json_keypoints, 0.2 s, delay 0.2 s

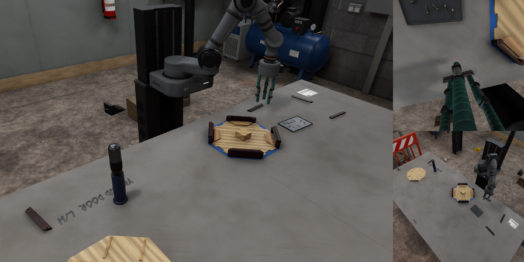R 373 315 71, 0 -2 -100, 52 -86 1, 48. Base. Camera 1186 -877 715, -63 57 -52, 65 76 4
{"arm": {"points": [372.6, 316.6, 190.6, 355.4, 343.6, 70.1, 390.3, 285.6, 71.1]}, "base": [0.0, 0.0, 0.000]}

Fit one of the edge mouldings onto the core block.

{"arm": {"points": [371.1, 319.4, 179.6, 352.5, 346.9, 59.4, 389.7, 290.3, 59.8]}}
